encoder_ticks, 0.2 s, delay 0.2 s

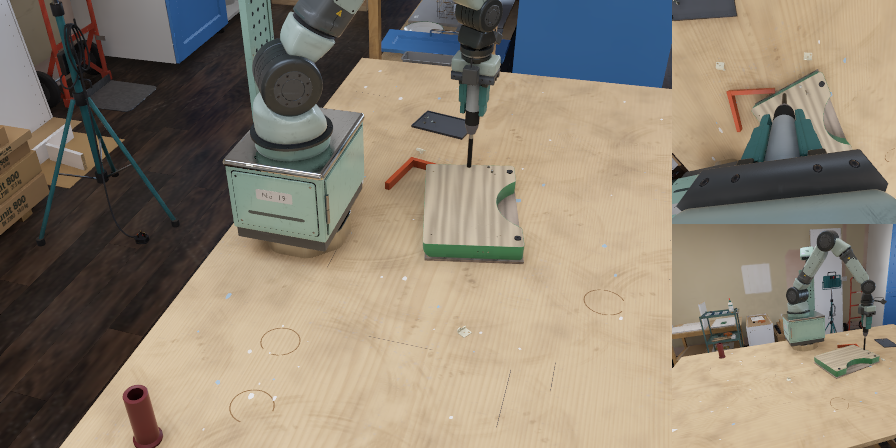R joints -34 33 15 115 -13 32 153, 299 290 955, 0 4 -100, 100 -9 0, 32. Camera 557 -1236 1749, -30 76 -58, 94 34 -5
1661,2422,2223,3359,1897,2414,3793,32

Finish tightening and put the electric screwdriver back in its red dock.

1661,2420,2223,3360,1896,2414,3794,0
